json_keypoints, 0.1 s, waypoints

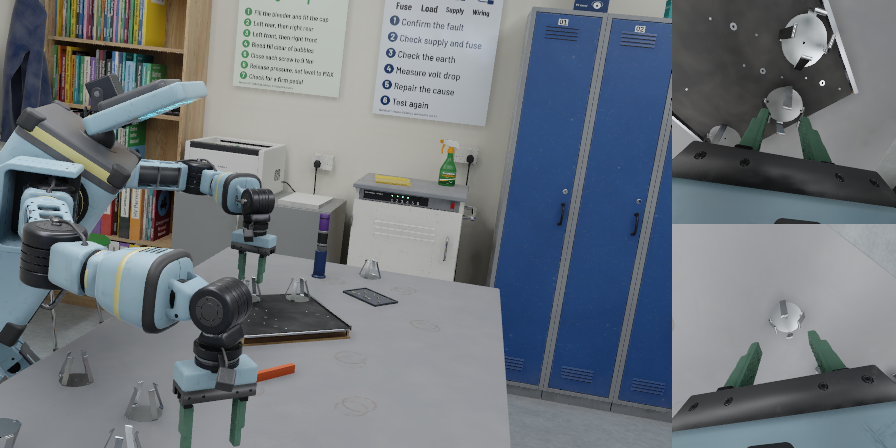R 396 -750 109, 0 0 -100, -94 -33 0, 65. L 515 164 96, -1 1 -100, -88 48 1, 43. Base. Camera 343 -1749 649, 20 96 -20, 98 -18 11
{"right": {"points": [395.6, -750.2, 229.1, 436.1, -736.0, 109.2, 355.6, -764.3, 109.0]}, "left": {"points": [515.9, 163.4, 216.4, 487.8, 179.2, 96.7, 542.7, 149.3, 96.2]}, "base": [0.0, 0.0, 0.000]}

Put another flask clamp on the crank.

{"right": {"points": [395.4, -749.4, 229.0, 435.8, -735.8, 109.0, 355.5, -764.6, 109.0]}, "left": {"points": [514.5, 163.6, 213.0, 490.6, 177.1, 93.2, 537.4, 152.4, 92.8]}, "base": [0.4, 0.4, 0.000]}
